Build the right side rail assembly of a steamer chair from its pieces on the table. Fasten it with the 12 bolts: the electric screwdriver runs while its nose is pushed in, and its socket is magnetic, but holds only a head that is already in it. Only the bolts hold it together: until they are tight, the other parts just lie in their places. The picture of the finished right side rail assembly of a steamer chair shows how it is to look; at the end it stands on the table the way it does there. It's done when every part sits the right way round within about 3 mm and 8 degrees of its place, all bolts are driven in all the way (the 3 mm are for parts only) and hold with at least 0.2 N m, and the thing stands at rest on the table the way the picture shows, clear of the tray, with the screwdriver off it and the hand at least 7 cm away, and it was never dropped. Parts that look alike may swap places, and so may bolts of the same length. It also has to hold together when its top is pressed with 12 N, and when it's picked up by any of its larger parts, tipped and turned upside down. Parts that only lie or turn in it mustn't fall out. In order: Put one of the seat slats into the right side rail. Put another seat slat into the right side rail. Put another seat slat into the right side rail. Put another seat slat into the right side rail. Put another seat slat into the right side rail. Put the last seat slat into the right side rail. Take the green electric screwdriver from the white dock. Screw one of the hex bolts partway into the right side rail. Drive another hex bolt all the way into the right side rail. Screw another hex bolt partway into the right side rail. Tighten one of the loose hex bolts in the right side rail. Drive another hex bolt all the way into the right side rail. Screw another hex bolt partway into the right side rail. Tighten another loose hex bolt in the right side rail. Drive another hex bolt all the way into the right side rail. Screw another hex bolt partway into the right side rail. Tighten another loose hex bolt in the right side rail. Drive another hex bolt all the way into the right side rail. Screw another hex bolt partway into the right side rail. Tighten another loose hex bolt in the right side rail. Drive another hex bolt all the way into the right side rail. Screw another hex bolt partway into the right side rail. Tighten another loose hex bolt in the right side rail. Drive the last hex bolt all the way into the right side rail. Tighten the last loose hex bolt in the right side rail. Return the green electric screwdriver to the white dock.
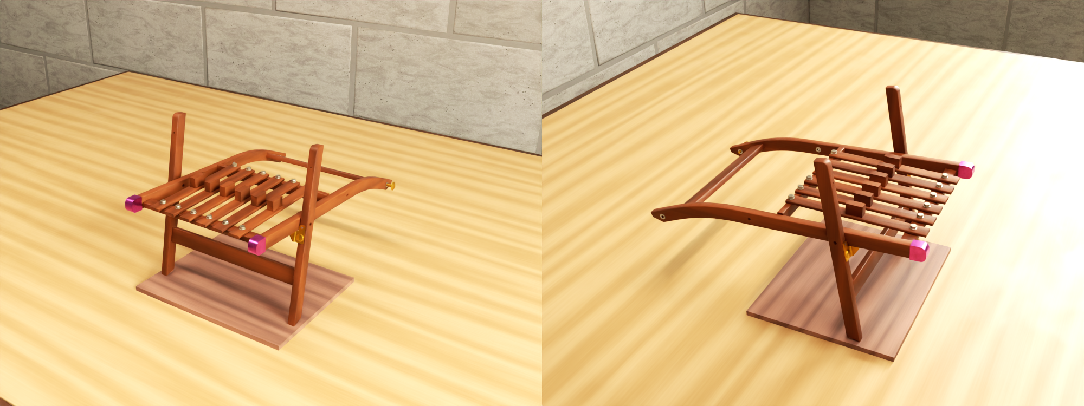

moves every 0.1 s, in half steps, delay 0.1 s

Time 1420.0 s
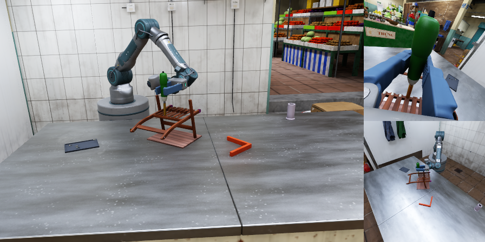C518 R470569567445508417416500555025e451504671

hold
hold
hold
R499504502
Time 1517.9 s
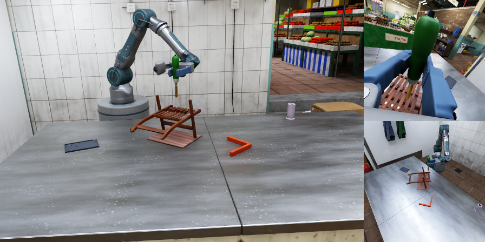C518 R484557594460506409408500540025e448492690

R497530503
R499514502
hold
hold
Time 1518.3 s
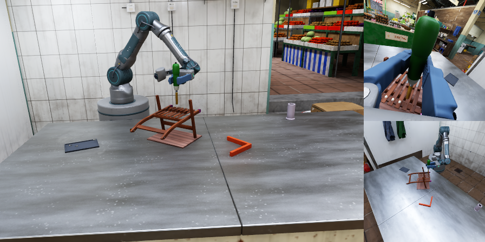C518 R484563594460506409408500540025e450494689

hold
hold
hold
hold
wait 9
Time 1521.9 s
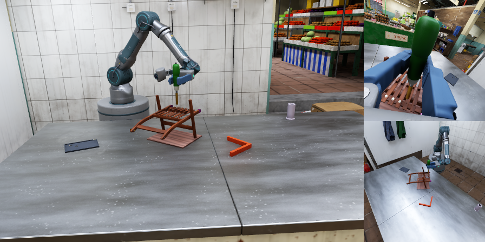C518 R484563594460507409408499540025e450494689

hold
hold
hold
hold
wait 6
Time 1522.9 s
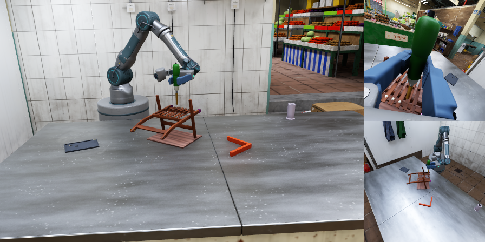C518 R484563594460507409408499540025e450494689

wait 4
R497496503
R498500509
R501504512
R503506512
R500506508
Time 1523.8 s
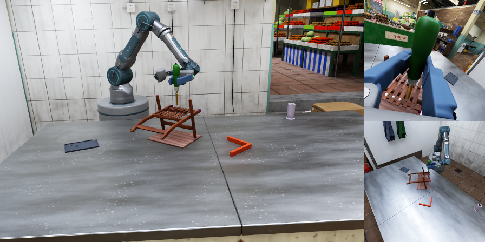C518 R485565596460507409408499540025e451495689

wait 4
R499496502
hold
hold
hold
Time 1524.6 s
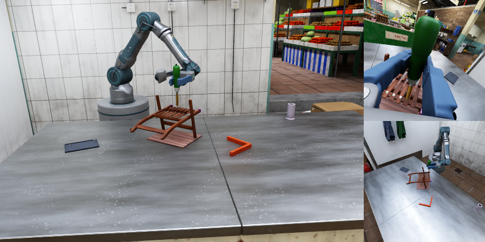C518 R485565596460507409408499540025e451495689

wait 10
R499500502
R497502503
hold
hold
R499498502
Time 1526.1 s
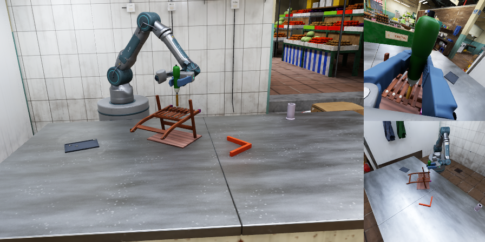C518 R484566596460507409408500540025e451495689

hold
hold
hold
R499498502
R499500502
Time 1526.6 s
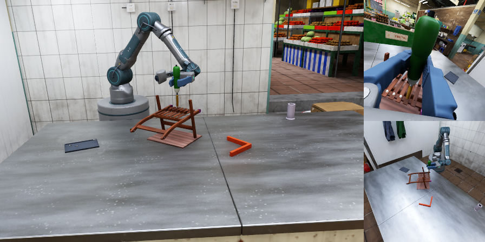C518 R485566596460507409408500540025e452495689

R499500502
R497500503
R497500503
R499500502
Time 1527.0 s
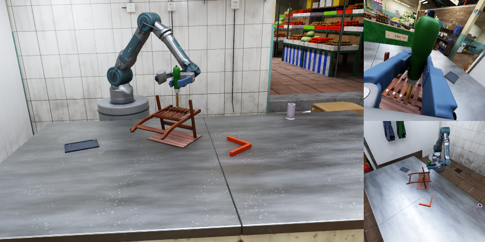C518 R485567596460507409408500540025e452496689

R499502502
R499496502
hold
hold
hold
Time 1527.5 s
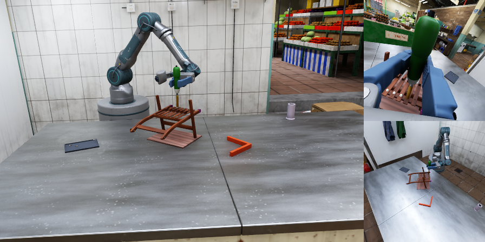C518 R485567596460507409408500540025e452496689

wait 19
R498496500
R498498500
R500498500
hold
hold
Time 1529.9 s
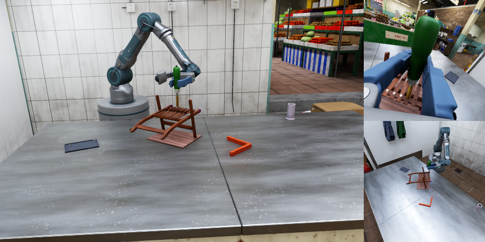C518 R485567596460507409408500540025e452496689

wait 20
R497498503
R495498505
hold
R495498505
hold
R494498501
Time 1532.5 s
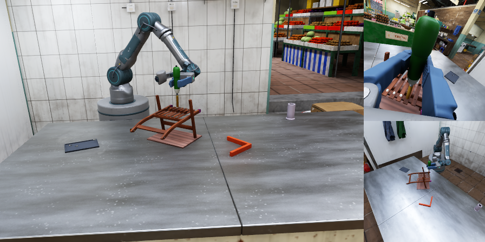C518 R485567596460507409408500540025e452496689

hold
R498496500
R500496500
R502496500500500500500
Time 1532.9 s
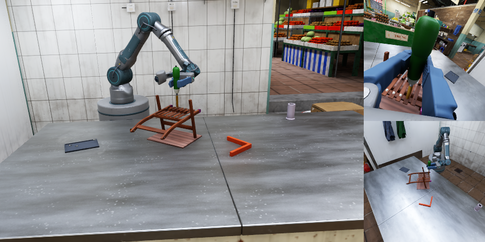C518 R484567596460507409408500540025e452496689

R500496502
R499496504
hold
R497496505
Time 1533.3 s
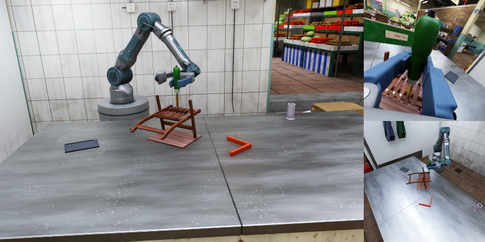C518 R485567596460507409408499540025e452496689

R497496503
hold
R498496500
hold
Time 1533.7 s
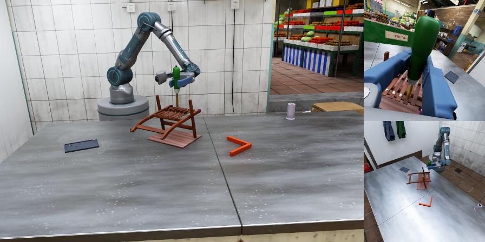C518 R484567596460507409408500540025e452496689

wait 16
R499498502
R498500500
R498504500
R498506500
R500508502
R500508502
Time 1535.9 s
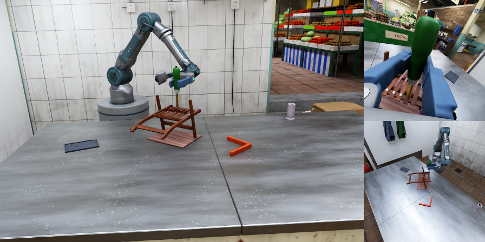C518 R484568596460507409408500540025e452496689

hold
hold
hold
hold
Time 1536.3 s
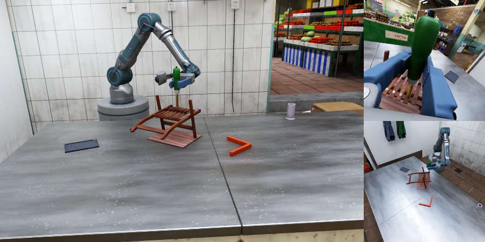C518 R485568596460507409408499540025e453496689

hold
hold
R499502502
hold
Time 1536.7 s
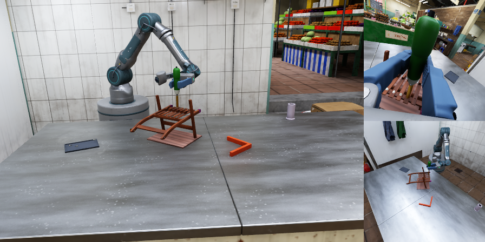C518 R485568596460507409408499540025e453496689

hold
hold
hold
hold
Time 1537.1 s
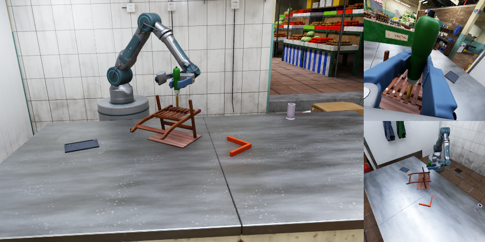C518 R485568596460507409408499540025e453496689

hold
hold
hold
hold
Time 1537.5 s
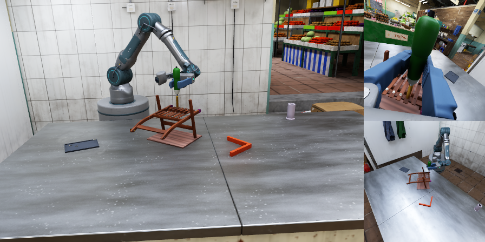C518 R485568596460507409408499540025e453496689

hold
hold
hold
hold
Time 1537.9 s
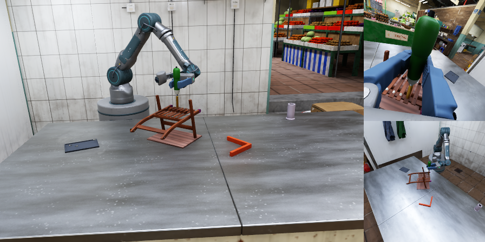C518 R485568596460507409408499540025e453496689

hold
hold
hold
hold
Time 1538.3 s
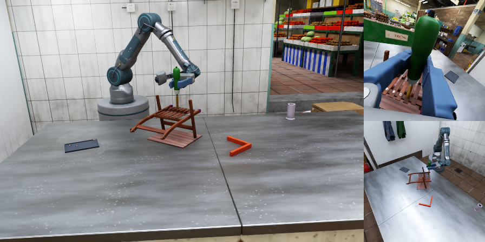C518 R485568596460507409408499540025e453496689

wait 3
R499500502
R499498502
R499496502
R499496502
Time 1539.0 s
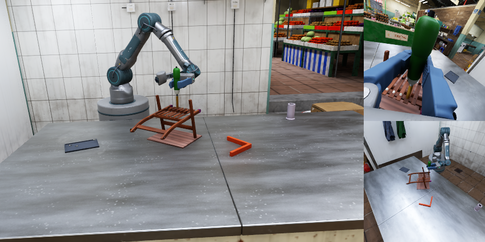C518 R485568596460507409408499540025e453496689

R498496500501500498500
R494498493507500494500
R491500486514500491500
R487502480522500489500
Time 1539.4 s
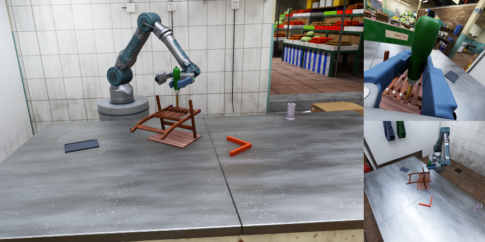C518 R484568595460511409408499540025e450495689

R486504477526500488500
R485506473528500487500
R485508473527500485500
R485510473527500485500
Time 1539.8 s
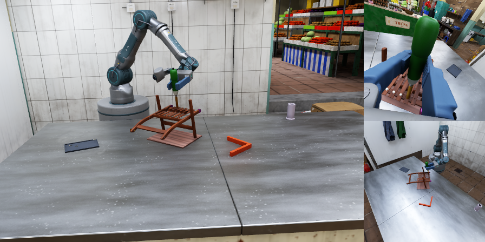C518 R482570590462531413408499540025e444491688

R486512475527500485500
R489512478523500486500
R492508483518500490500
R494504493511500493500
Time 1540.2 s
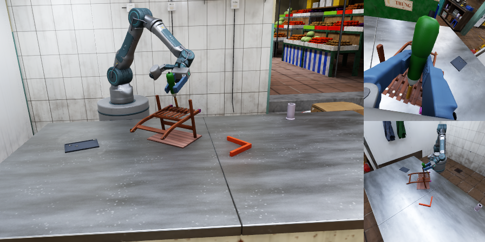C518 R480573585465550420408500540025e440489686

R496498499
R496492501
R496488499
R495482495500500500500
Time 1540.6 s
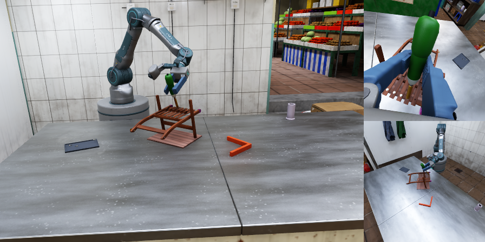C518 R479574584466553422408500540025e439489686

R494480493
R491478490
R491480488
hold
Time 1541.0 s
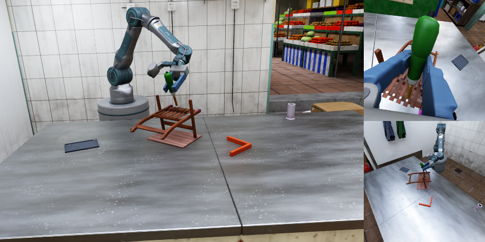C518 R478570582466553422408500540025e437488686

R498492499
hold
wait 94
R499494504
R502490508497504505500
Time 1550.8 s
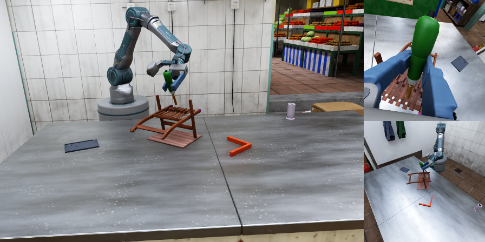C518 R478570581466553422408500540025e437488686

R507484513492510508500
R512480518487516513500
R513474522481520515500
R514474525477522518500
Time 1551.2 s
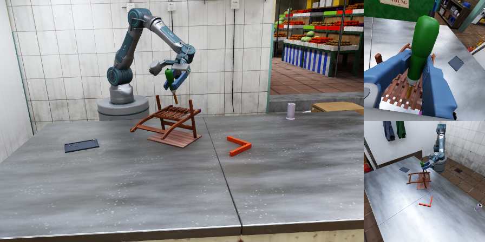C518 R480567583457546422412496547025e443492685

R515474529475522518500
R518476531474520519500
R518478531475518514500
R515484527476516512500
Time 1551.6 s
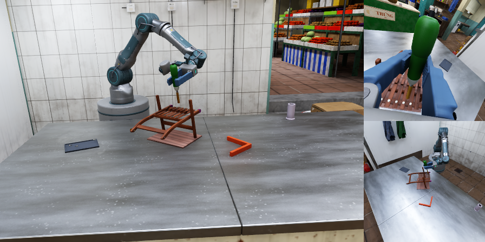C518 R483563589441526424420495560025e454499684

R510488524478514511500
R507492521482510510500
R506498517485508508500
R503506512
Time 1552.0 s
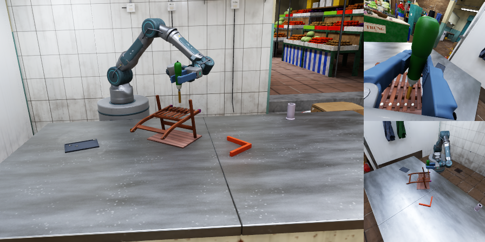C518 R486561593433512426426498567025e459504683

R499512506496502501500
hold
hold
R499496502500500500500
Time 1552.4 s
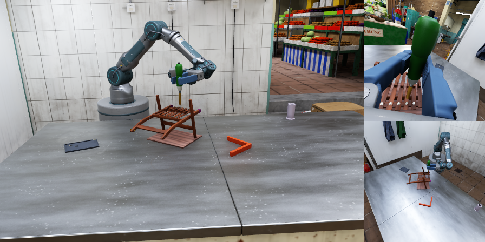C518 R486563594432508427427500569025e462507682

hold
hold
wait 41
R499502504
R501508506
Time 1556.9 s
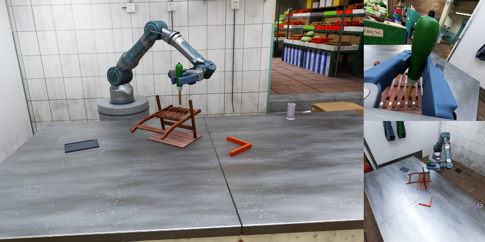C518 R487563594432508427427500569025e462507682

R502510508
R502510508
R502506508
R499504506
